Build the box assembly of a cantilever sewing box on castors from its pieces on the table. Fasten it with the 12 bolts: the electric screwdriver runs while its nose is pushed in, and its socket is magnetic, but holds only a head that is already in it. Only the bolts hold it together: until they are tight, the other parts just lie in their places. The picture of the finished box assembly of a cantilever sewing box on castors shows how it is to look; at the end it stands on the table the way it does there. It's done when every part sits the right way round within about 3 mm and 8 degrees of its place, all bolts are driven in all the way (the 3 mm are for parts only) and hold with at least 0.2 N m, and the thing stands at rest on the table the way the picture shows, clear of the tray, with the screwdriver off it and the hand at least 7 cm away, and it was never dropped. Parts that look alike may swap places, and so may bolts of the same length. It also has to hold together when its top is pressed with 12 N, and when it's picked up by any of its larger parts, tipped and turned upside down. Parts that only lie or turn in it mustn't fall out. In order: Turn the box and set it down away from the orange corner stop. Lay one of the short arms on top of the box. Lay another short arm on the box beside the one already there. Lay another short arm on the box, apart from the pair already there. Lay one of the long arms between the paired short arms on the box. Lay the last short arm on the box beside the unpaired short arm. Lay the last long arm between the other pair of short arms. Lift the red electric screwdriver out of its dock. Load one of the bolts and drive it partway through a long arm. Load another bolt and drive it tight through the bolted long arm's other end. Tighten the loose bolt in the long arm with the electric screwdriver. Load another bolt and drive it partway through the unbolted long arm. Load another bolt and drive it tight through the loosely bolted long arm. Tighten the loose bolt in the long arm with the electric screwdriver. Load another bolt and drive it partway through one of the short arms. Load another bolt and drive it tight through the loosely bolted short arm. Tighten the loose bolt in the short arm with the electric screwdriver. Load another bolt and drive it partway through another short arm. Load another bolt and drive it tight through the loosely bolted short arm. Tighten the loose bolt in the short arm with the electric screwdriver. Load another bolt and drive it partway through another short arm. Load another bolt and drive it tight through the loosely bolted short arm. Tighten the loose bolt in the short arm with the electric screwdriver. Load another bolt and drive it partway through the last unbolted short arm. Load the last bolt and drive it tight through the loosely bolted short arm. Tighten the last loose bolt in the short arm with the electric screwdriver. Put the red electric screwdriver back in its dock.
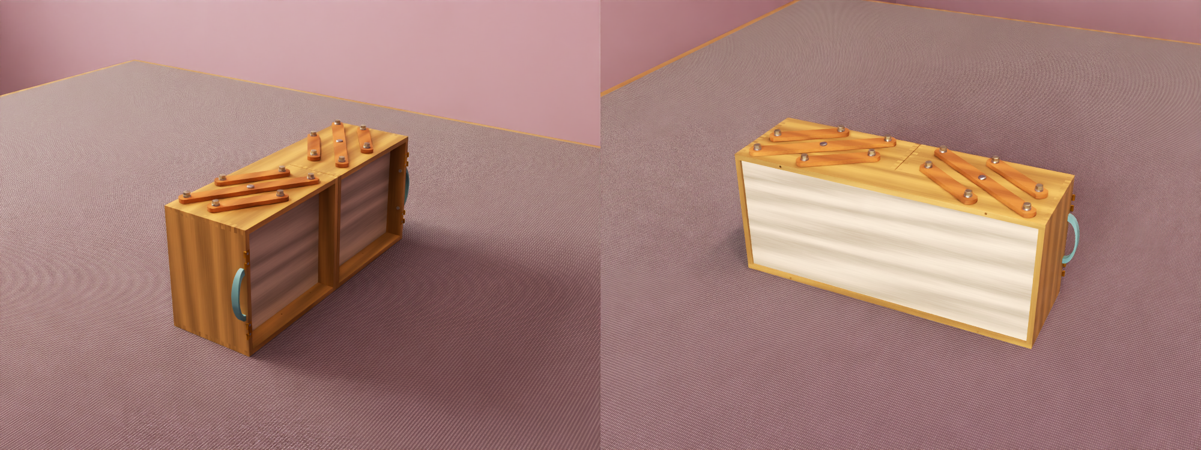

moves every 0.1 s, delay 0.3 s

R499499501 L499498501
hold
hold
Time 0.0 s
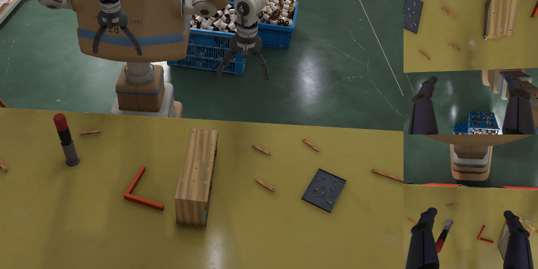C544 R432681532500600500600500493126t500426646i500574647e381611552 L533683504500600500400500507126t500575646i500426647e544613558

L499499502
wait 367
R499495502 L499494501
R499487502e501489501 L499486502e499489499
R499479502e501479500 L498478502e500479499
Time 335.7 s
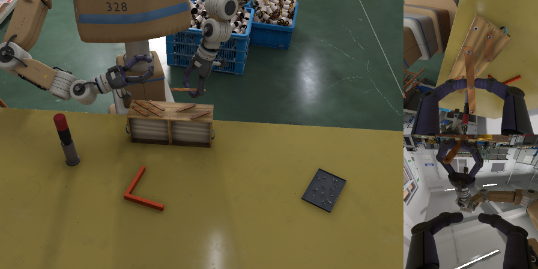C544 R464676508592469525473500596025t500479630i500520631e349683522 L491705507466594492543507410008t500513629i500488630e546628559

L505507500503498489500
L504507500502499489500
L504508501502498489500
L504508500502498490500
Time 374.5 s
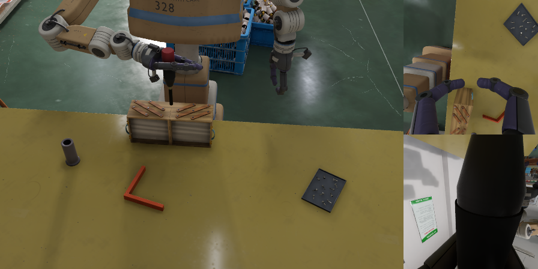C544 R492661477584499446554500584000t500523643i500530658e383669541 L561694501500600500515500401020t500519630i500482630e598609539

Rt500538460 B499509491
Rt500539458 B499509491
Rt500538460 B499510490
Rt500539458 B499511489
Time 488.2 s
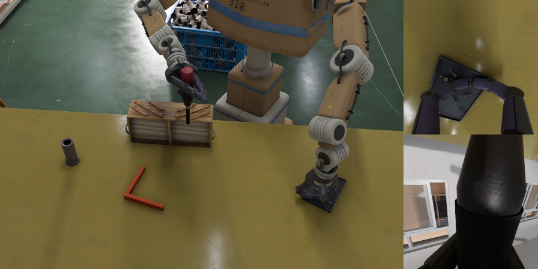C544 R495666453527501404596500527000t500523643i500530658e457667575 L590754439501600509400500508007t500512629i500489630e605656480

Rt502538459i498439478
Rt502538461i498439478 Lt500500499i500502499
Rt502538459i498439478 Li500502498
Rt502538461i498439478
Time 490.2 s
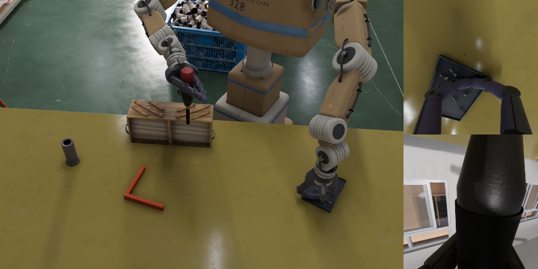C544 R495666453527501404596500527000t500523643i500530658e457667575 L590754439501600509400500508000t500508630i500494630e606654480

Rt502538459i498439478 L501485503
Rt502538461i498439478 L500490503
Rt502538459i498439478
Rt502538461i498439478
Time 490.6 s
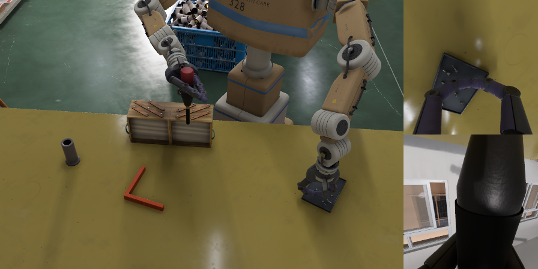C544 R495666453527501404596500527000t500523643i500530658e457667575 L590749439500600508400500508000t500508630i500494630e609651479

Rt502538459i498439478
Rt502538461i498439478
Rt502538459i498439478
Rt502538461i498439478
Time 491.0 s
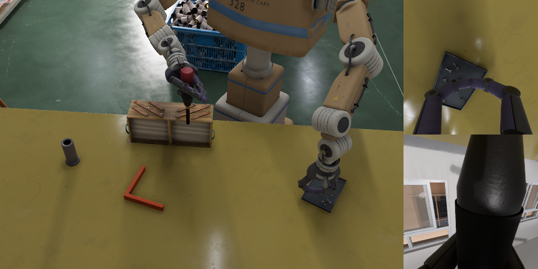C544 R495666453527501404596500527000t500523643i500530658e457667575 L590747439501600509400500508000t500508630i500494630e609649479

Rt502538459i498439478
Rt502538461i498439478
Rt502538459i498439478
Rt502538461i498439478
Rt502538459i498439478
Rt502538461i498439478
Rt502538459i498439478
Rt502538461i498439478 L500496503
Rt502538459i498439478 L499494503500499500500
Rt502538461i498439478 L496491504500494500500
Rt502538459i498439478 L490488506500488500500i500503498
Rt502538461i498439478 L482486510502479502500
Rt502538459i498439478 L475485514503471504500
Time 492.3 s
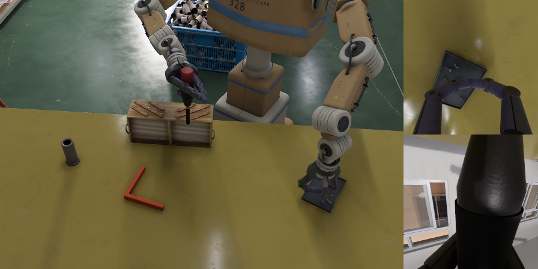C544 R495666453527501404596500527000t500523643i500530658e457667575 L590746439500600509400500506000t500508630i500494630e609649479

Rt502538461i498439478 L471485516505465507500
Rt502538459i498439478 L469486515507462510500
Rt502538461i498439478 L468487515510460511500
Rt502538459i498439478 L468487516512461512500
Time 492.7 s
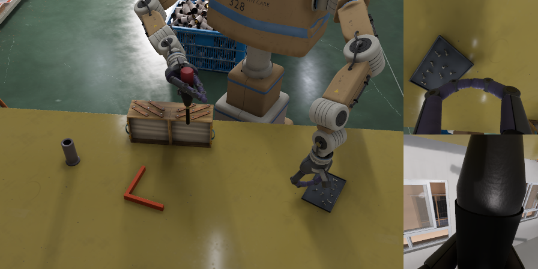C544 R495666453527501404596500527000t500523643i500530658e457667575 L581741442493599510404496473000t500508630i500494630e611647478

Rt502538461i498439478 L467486516514461512500
Rt502538459i498439478 L466485514516463512500
Rt502538461i498439478 L466486513516468513500
Rt502538459i498439478 L466488514515474514500
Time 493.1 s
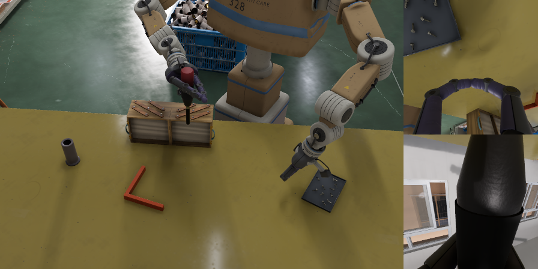C544 R495666453527501404596500527000t500523643i500530658e457667575 L567736448471595514435491425000t500508630i500494630e618649479

Rt502538461i498439478 L467488514512482515500
Rt502538459i498439478 L467487514509489517500
Rt502538461i498439478 L468486515505494518500
Rt502538459i498439478 L468487515503497518500
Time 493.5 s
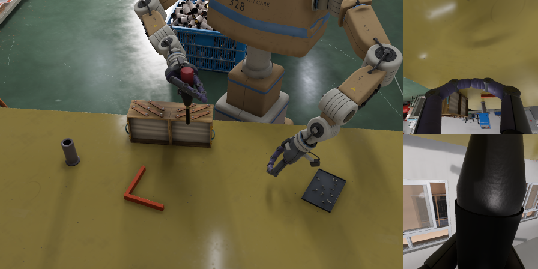C544 R495666453527501404596500527000t500523643i500530658e456667575 L552731452448584515473501404000t500508630i500494630e624655480

Rt502538461i498439478 L468488515503499518500
Rt502538459i498439478 L467488515503499518500
Rt502538461i498439478 L467487515502499518500
Rt502538459i498439478 L468488515502498518500
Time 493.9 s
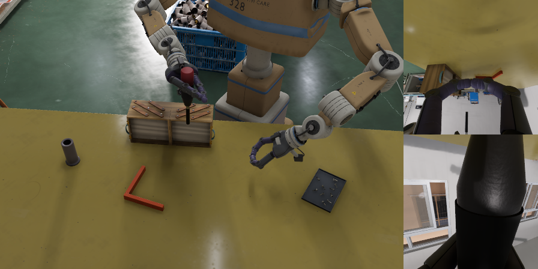C544 R495666453527501404596500527000t500523643i500530658e457667575 L538725457428568516481503402000t500508630i500494630e629661482

Rt502538461i498439478 L467488515503498519500
Rt502538459i498439478 L466487515503498519500
Rt502538461i498439478 L466487515502498518500
Rt502538459i498439478 L466488516502498518500t500499500
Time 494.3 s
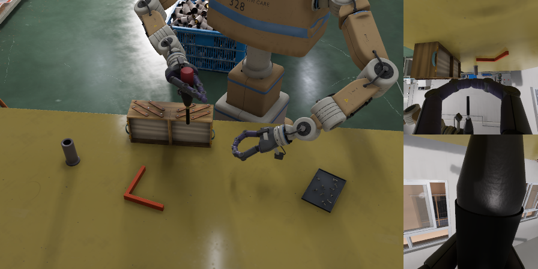C544 R495666453527501404596500527000t500523643i500530658e457667575 L524720462413547517482502402000t500508630i500494630e628669485

Rt502538461i498439478 L467489515502498517500
Rt502538459i498439478 L468489514502498517500
Rt502538461i498439478 L469490513502498515500t500498499
Rt502538459i498439478 L471492512502499512500
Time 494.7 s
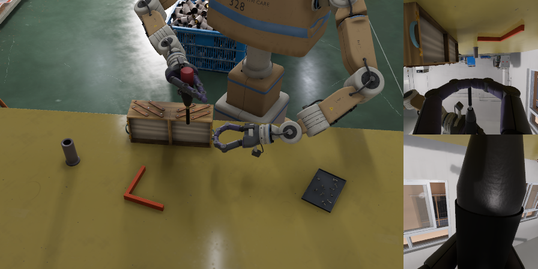C544 R495666453527501404596500527000t500523643i500530658e457667575 L509715468404523516484501401000t500508630i500494630e622679489

Rt502538461i498439478 L476494509501499508500
Rt502538459i498439478 L481496506501499504500
Rt502538461i498439478 L487497504
Rt502538459i498439478 L492498503
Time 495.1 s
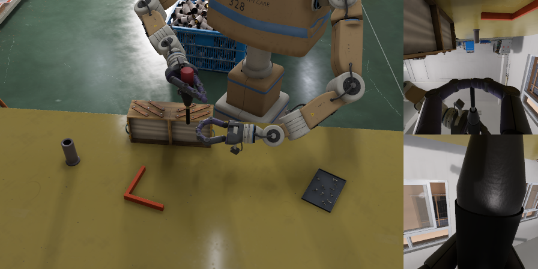C544 R495666453527501404596500527000t500523643i500530658e457667575 L496711472401503515485500401000t500508630i500495630e612687494

Rt502538461i498439478 L496498503
Rt502538459i498439478 L498498502i500502499
Rt502538461i498439478
Rt502538459i498439478
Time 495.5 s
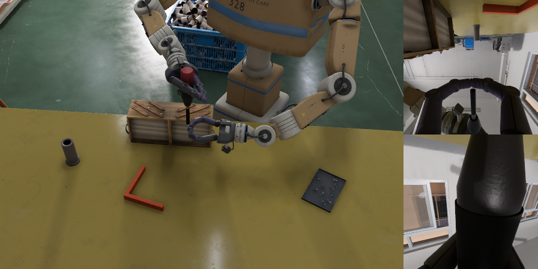C544 R495666453527501404596500527000t500523643i500530658e457667575 L491711473401501514486501401000t500508630i500495630e606688495

Rt502538461i498439478
Rt502538459i498439478
Rt502538461i498439478
Rt502538459i498439478 L501498502499500501500
Rt502538461i498439478
Rt502538459i498439478 L500498502500500500500
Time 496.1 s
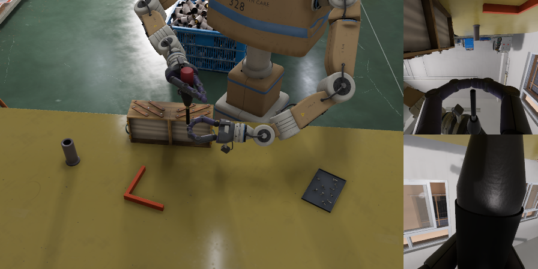C544 R495666453527501404596500527000t500523643i500530658e457667575 L490711473401501514486501401000t500508630i500495630e605688495

Rt502538461i498439478
Rt502538459i498439478
Rt502538461i498439478
Rt503538459i498439478
Rt502538461i498439478
Rt503538459i498439478
Rt502538461i498439478
Rt503538459i498439478
Rt502538461i498439478 Lt500498498
Rt503538459i498439478
Rt502538461i498439478
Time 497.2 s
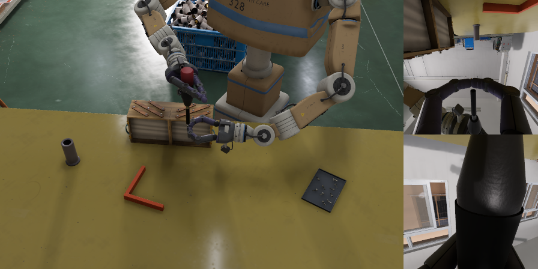C544 R495666453527501404596500527000t500523643i500530658e457667575 L490711473401500514486500401000t500508630i500495630e605688495

Rt503538459i498439478
Rt503538461i498439478
Rt503538459i498439478 Li500502499
Rt503538461i498439478
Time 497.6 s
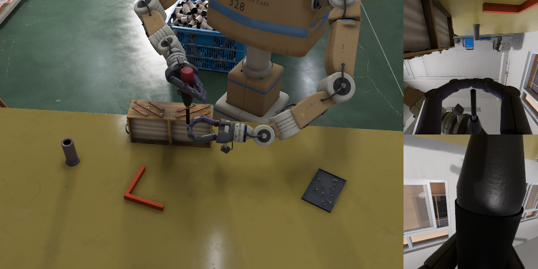C544 R495666453527501404596500527000t500523643i500530658e457667575 L490711473401500514486500401000t500508630i500494630e605688495

Rt503538459i498439478
Rt503538461i498439478
Rt503538459i498439478
Rt503538461i498439478
Rt503538459i498439478 Lt500498499
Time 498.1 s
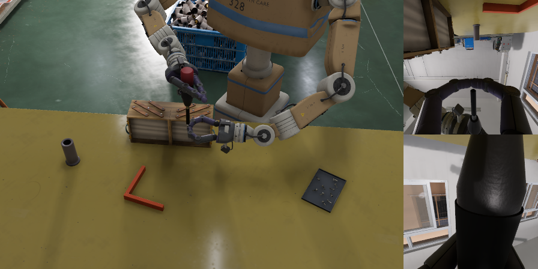C544 R495666453527501404596500527000t500523643i500530658e457667575 L490711473401500514486500401000t500508630i500494630e605688495

Rt503537461i498439478
Rt503538459i498439478
Rt503537461i498439478
Rt503538459i498439478
Rt503537461i498439478
Rt503538459i498439478
Rt503537461i498439478
Rt503538459i498439478
Rt503537461i498439478
Rt503538459i498439478
Rt503537461i498439478
Rt503538459i498439478
Rt503537461i498439478
Rt503538459i498439478
Rt503537461i498439478
R501498503501498500500t503538460i498439478
R503498504500494500500t503537461i498439478
R506499504500489501500t503538460i498439478
R508499504501485501500t503537461i498439478
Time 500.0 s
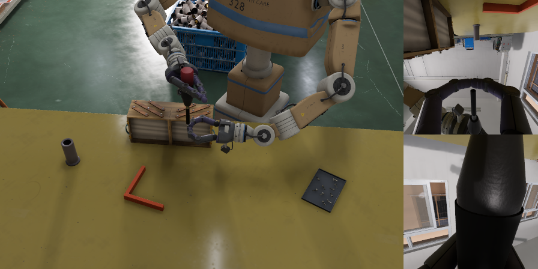C544 R495666453527501404596500527000t500523643i500530658e457667575 L490711473401500514486500401000t500507630i500494630e605688495

R509500505501483500500t503538460i498439478
R509500506501482500500t503537462i498439478
R508500507501483500500t503538460i498439478
R508500507501484500500t503537462i498439478
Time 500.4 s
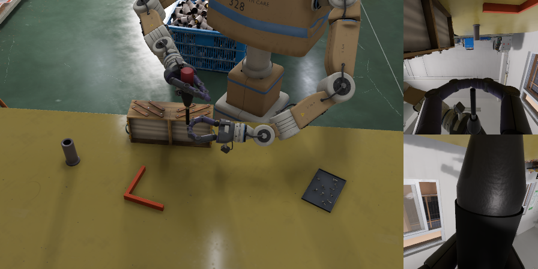C544 R497666454540500409591501540000t500523643i500530658e456665574 L490711473401500514486500401000t500507630i500494630e605688495

R508500507501485501500t503538460i498439478
R506500506500487501500t503537462i498439478 L501498501
R504498506500491501500t503538460i498439478
R503498505501495501500t503537462i498439478
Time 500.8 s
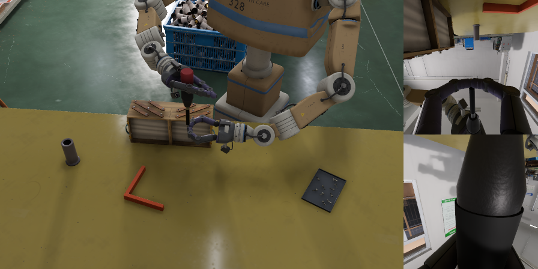C544 R501667457561500421579500561000t500523643i500530658e458661571 L490711473401500514486500401000t500507630i500494630e605688495

Rt503538460i498439478
Rt503537462i498439478
Rt503538460i498439478 L500498502
Rt503537462i498439478
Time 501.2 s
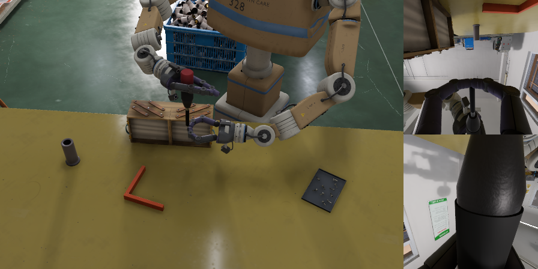C544 R503667458571501430570501571000t500523643i500530658e463657567 L491711473401500514486500401000t500507630i500494630e605688495

Rt503538460i498439478
Rt503537462i498439478
R501498503500500500500t503538460i498439478
Rt503537462i498439478
Rt503538460i498439478
Rt503537462i498439478
Rt503538460i498439478
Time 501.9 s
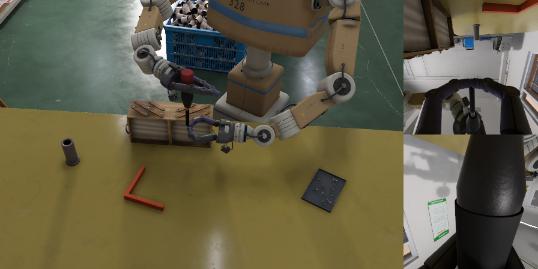C544 R503668458572501430570500572000t500523643i500530658e464657567 L490711473401500514486500401000t500507630i500494630e605688495

Rt503537462i498439478
Rt503538460i498439478
Rt503537462i498439478
Rt503538460i498439478
R500497503t503537462i498439478
Rt503538460i498439478
Rt503537462i498439478
Rt503538460i498439478
Rt503537462i498439478
Rt503537460i498439478
Rt503537462i498439478
R501499504t503537461i498439478
Rt503537462i498439478
R500500504t503537461i498439478
Rt503537462i498439478
R501499504501498501500t503537461i498439478
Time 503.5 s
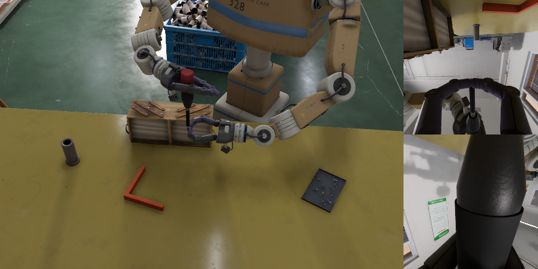C544 R504668458572500430570500572000t500523643i500530658e464657567 L490711473401500514486500401000t500507630i500494630e605688495

R502499504501496501500t503537463i498439478
R503499505501495500500t503537461i498439478
Rt503537463i498439478
R501497505500499501500t503537461i498439478
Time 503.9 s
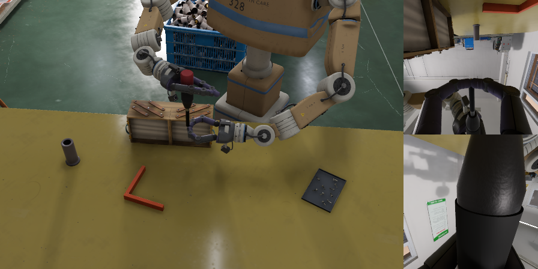C544 R503668459573501432568500573000t500523643i500530658e464657567 L490711473401500514486500401000t500507630i500494630e605688495

R499498504500502501500t503537463i498439478
R498498502500504501500t503537461i498439478
R498498501501506500500t503537462i498439478
R498497500501507500500t503538461i498439478
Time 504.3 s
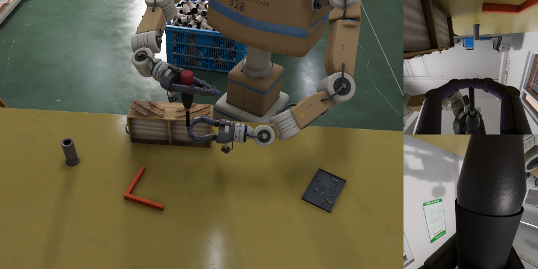C544 R504669459575500434566500575000t500523643i500530658e467656565 L491711473401500514486500401000t500507630i500494631e605688495

R499497502500506501500t503537462i498439478
R499497502500505501500t503537461i498439478
R500498503t503537462i498439478
R500498504501499500500t503537460i498439478
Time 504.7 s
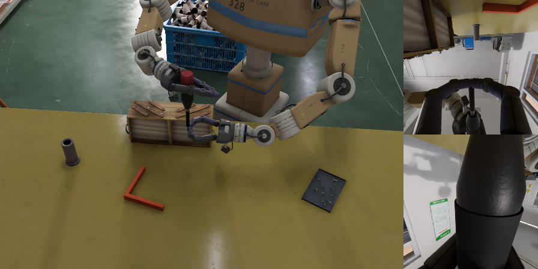C544 R503669458569500428572500569000t500523643i500530658e463658568 L490711473401500514486500401000t500507630i500494631e605688495

R501498504501496501500t503537462i498439478
R502498504501494501500t503537460i498439478
Rt503536462i498439478
R502498503t503537461i498439478
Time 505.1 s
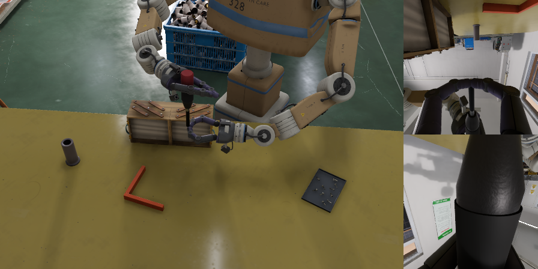C544 R503669458568500427573500568000t500523643i500530658e461660569 L490711473401500514486500401000t500507630i500494631e605688495

Rt503536462i498439478
Rt503537461i498439478
R501496503t503536463i498439478
R501494503t503537461i498439478
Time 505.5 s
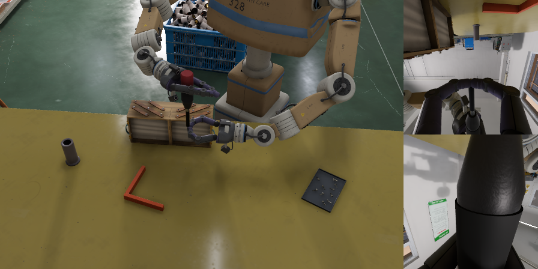C544 R503669458572501430570500572000t500524643i500530658e463658567 L490711473401500514486500401000t500507630i500494631e605688495

R500492503500500500500t503536463i498439478 Li500503498
R500490503t503537461i498439478
R500490503t503536463i498439478
R500491503t503537461i498439478
R500494503t503536463i498439478
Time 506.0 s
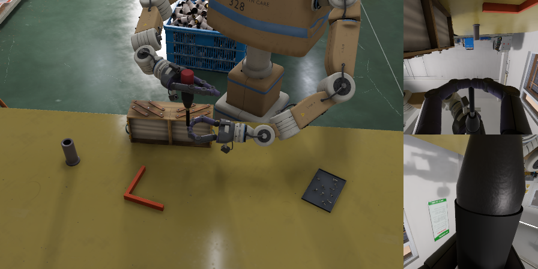C544 R503668458572500430570500572000t500524643i500530658e463657567 L490710473401500514486500401000t500507630i500494631e605688495

Rt503537461i498439478
Rt503536463i498439478
Rt503537461i498439478
Rt503536463i498439478
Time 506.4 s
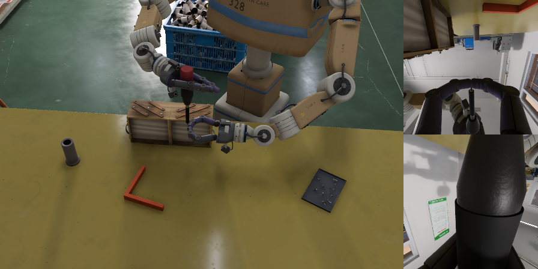C544 R503665458571500430570500571000t500524643i500530658e462656567 L490711473401500514486500401000t500507629i500495630e605688495

Rt503537461i498439478
Rt503536463i498439478
Rt503537461i498439478
Rt503536463i498439478
Rt503537462i498439478
Rt503536463i498439478
Rt503537462i498439478
Rt503536463i498439478
Rt503537462i498439478
Rt503536463i498439478
Rt503537462i498439478
Rt503536463i498439478
Rt503537461i498439478
Rt503536463i498439478
Rt503537461i498439478
Rt503536463i498439478
Rt503537461i498439478
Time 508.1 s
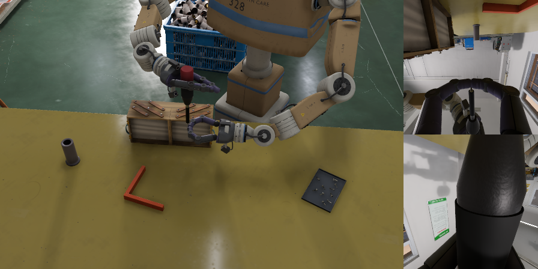C544 R503665458572500430570500572000t500523643i500530658e462656567 L490711473401500514486500401000t500507629i500495630e605688495

Rt503536463i498439478
Rt503537461i498439478
Rt503536463i498439478
Rt503537461i498439478
Rt503536463i498439478
Rt503537461i498439478
Rt503536463i498439478
Rt503537461i498439478
Rt503536463i498439478
Rt503537461i498439478
Rt503536463i498439478
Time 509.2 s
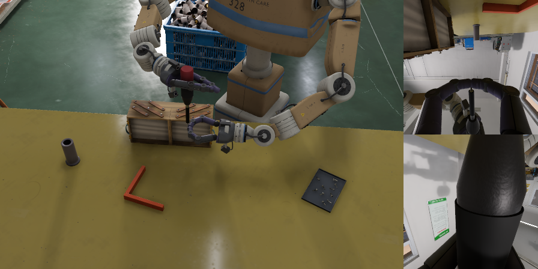C544 R503665458572500430570500572000t500523643i500530658e462656567 L490711473401500514486500401000t500507629i500495630e605688495

Rt503537461i498439478
Rt503536463i498439478
Rt503537461i498439478
Rt503536463i498439478
Rt503537461i497439478
Rt503536463i497439478
Rt503537461i497439478
Rt503536463i497439478
Rt503537461i497439478
Rt503536463i497439478
Rt503537461i497439478
Rt503536463i497439478
Rt503537461i497439478
Rt503536463i497439478
Rt503537461i497439478
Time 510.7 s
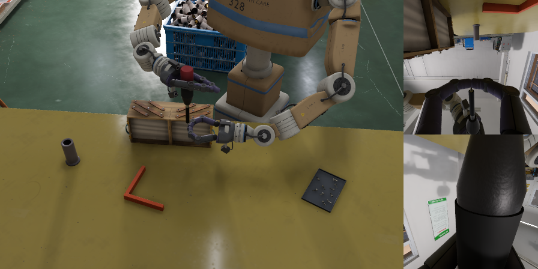C544 R503665458572500430570500572000t500523643i500530658e462656567 L490711473401500514486500401000t500507629i500495630e605688495

Rt503536463i497439478
Rt503537461i497439478
Rt503536463i497439478
Rt503537461i497439478
Rt503536463i497439478
Rt503537461i497439478
Rt503536463i497439478
Rt503537461i497439478
Rt503536463i497439478
Rt503537461i497439478
Rt503536463i497439478
Rt503537461i497439478
